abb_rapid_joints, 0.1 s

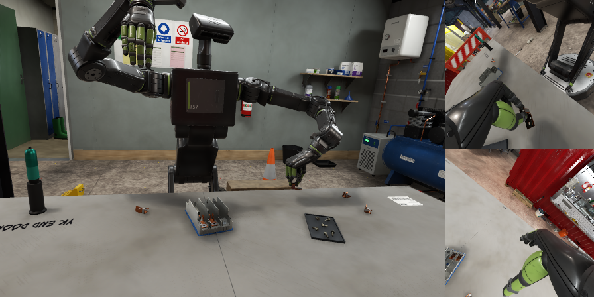R joints 102 39 -54 92 -110 109 -137, 515 -214 469, 0 0 -100, 100 0 0, 96, tips 15 -12 123, 21 106 124, 4 106 125, -13 107 122, -28 104 102. L joints 57 72 -73 98 116 -71 -87, 373 311 75, 1 0 -100, 20 98 0, 0, tips 15 -36 124, 16 -55 126, 7 -45 66, -10 -42 58, -22 -41 53. Torso joints 402. Base. Camera 1237 -176 441, -94 22 -25, 21 98 6
T_ROB_R: MoveAbsJ [101.9,39.3,-54.3,91.7,-109.6,108.7,-137.0], vmax, fine, tool0;
T_ROB_R: g_MoveTo 96.0;
T_ROB_R: Set_thumb [14.9,-11.9,123.1];
T_ROB_R: Set_index [21.1,105.6,124.2];
T_ROB_R: Set_middle [3.9,106.2,125.3];
T_ROB_R: Set_ring [-12.6,106.7,121.6];
T_ROB_R: Set_little [-28.2,104.4,102.2];
T_ROB_L: MoveAbsJ [56.6,71.8,-72.6,97.6,115.8,-71.1,-86.9], vmax, fine, tool0;
T_ROB_L: g_MoveTo 0.0;
T_ROB_L: Set_thumb [15.1,-35.6,124.4];
T_ROB_L: Set_index [16.0,-54.8,126.4];
T_ROB_L: Set_middle [6.7,-44.7,65.6];
T_ROB_L: Set_ring [-10.0,-42.0,58.2];
T_ROB_L: Set_little [-21.5,-41.4,53.0];
Set_torso [401.8];
Set_base [0.0,0.0,0.0];

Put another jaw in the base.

T_ROB_L: MoveAbsJ [57.1,72.0,-72.0,104.5,112.2,-63.4,-71.3], vmax, fine, tool0;
T_ROB_L: Set_thumb [16.1,-43.3,122.3];
T_ROB_L: Set_index [17.1,-46.7,123.9];
T_ROB_L: Set_middle [6.7,-44.8,65.7];
T_ROB_L: Set_ring [-10.5,-41.3,58.8];
T_ROB_L: Set_little [-21.0,-40.5,53.6];
Set_base [-0.1,0.2,0.0];
